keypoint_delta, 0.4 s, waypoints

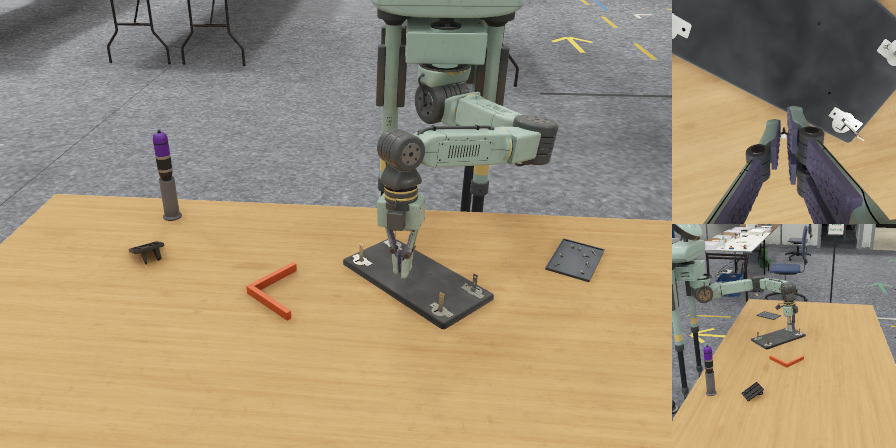R 126 702 1056, 4 100 -8, 93 -7 -35, 6. Base. Camera 788, 0 50 87, 100 1 0

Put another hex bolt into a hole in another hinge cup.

R526494487504500488495502512 B500500500
